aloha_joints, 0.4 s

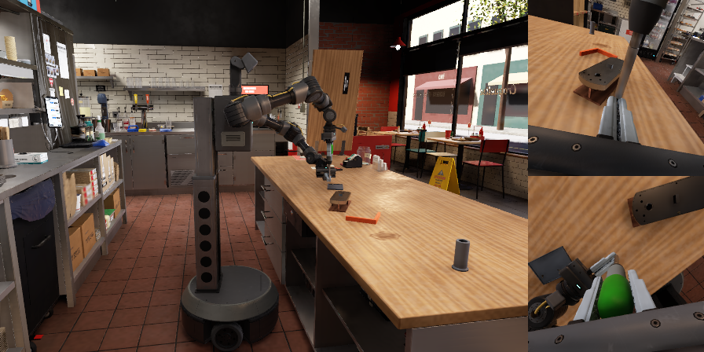R joints 110 -12 -116 69 -68 27 15, 562 39 1003, 4 -1 -100, -39 -92 0, 35. L joints 69 30 -118 74 16 40 -112, 562 50 856, 0 -97 -23, -100 0 0, 2. Torso joints 741. Base. Camera 177 -1950 1272, 1 98 -19, 100 -1 0
[1.209, 0.521, -2.053, 1.291, 0.286, 0.697, -1.956, 0.02, 1.926, -0.206, -2.031, 1.208, -1.195, 0.469, 0.257, 0.32, 0.741, 0.000, 0.000, 0.000]

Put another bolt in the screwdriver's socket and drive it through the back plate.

[1.218, 0.516, -2.078, 1.289, 0.316, 0.695, -1.938, 0.00, 1.954, -0.208, -2.094, 1.234, -1.111, 0.515, 0.055, 0.00, 0.741, 0.000, 0.000, 0.000]
